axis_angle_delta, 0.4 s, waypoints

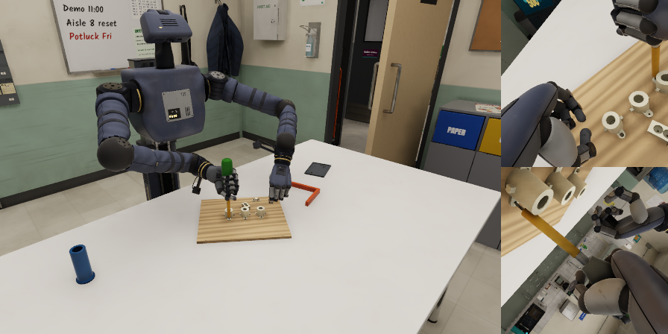R 522 -73 144, 88 -47 -8, 45 88 -15, 0, tips 36 62 103, 20 35 72, 6 33 72, -9 28 69, -21 28 68. L 545 88 67, -13 -11 -99, -67 75 0, 3, tips 18 -34 106, 18 -60 108, 6 -43 74, -10 -40 66, -21 -39 60. Camera 1186 -616 624, -66 63 -41, 69 73 0

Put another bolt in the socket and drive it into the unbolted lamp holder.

right position: 0.0 0.1 -0.3; rotation: 0.66 0.75 0.07 0.2; thumb: -0.2 0.3 -0.1; index: 0.2 1.1 -1.7; middle: 0.0 1.0 -1.5; ring: -0.1 1.4 -1.9; little: -0.1 1.3 -2.2
left position: 0.0 0.0 0.0; thumb: 0.0 0.1 0.0; index: 0.0 0.0 0.0; middle: 0.0 0.0 0.0; ring: 0.0 0.0 -0.1; little: 0.0 0.0 0.0
